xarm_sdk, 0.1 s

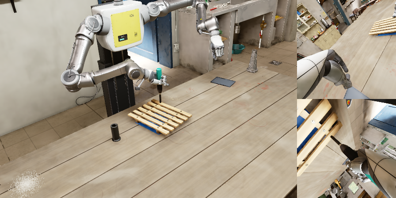R 558 -22 177, 74 63 -25, -66 59 -46, 0, tips 25 83 119, 25 77 89, 6 49 77, -12 46 76. L 542 397 204, 0 0 -100, -91 42 0, 0, tips 18 -39 123, 19 -62 124, 7 -47 80, -11 -44 71. Base. Camera 1603 -912 876, -71 50 -50, 61 79 -7
right.set_servo_cartesian([558.5, -22.0, 177.4, -118.4, 58.2, -74.1])
right.set_gripper_position(0)
right.move_thumb(25.2, 83.3, 119.4)
right.move_index(25.0, 77.2, 89.4)
right.move_middle(5.9, 48.7, 76.7)
right.move_ring(-12.4, 45.7, 76.1)
left.set_servo_cartesian([542.1, 397.2, 203.9, -179.8, 0.1, -114.9])
left.set_gripper_position(0)
left.move_thumb(17.8, -39.2, 122.6)
left.move_index(19.4, -61.7, 124.1)
left.move_middle(6.5, -47.4, 79.8)
left.move_ring(-10.9, -43.6, 71.3)
base.move(0.0, 0.0, 0.0)

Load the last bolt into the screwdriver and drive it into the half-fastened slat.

right.set_servo_cartesian([558.4, -23.0, 172.8, -117.3, 58.3, -73.3])
right.move_thumb(28.2, 95.9, 109.0)
right.move_index(25.1, 74.5, 87.2)
right.move_middle(5.9, 48.7, 73.8)
right.move_ring(-12.5, 46.5, 73.1)
left.set_servo_cartesian([542.3, 397.1, 203.9, -179.8, 0.1, -114.9])
left.set_gripper_position(5)
left.move_thumb(17.9, -39.4, 122.8)
left.move_index(19.3, -61.4, 124.1)
left.move_middle(6.5, -47.5, 79.5)
left.move_ring(-10.9, -43.7, 71.4)
base.move(0.0, -0.1, 0.0)
